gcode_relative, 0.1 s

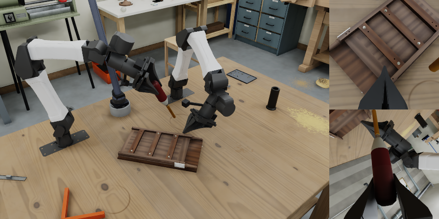R 308 15 267, 61 65 -46, -54 76 36, 35. L 375 96 74, -9 -55 -83, -97 23 -4, 0. Camera 1027 -464 782, -67 47 -58, 59 81 -2

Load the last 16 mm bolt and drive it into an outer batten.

T1 G91 G1 X3.6 Y-5.9 Z3.2 A5.1 B0.8 C-3.4 S30.2
T2 G91 G1 X4.9 Y23.4 Z3.2 A0.8 B-1.3 C1.3 S0.0
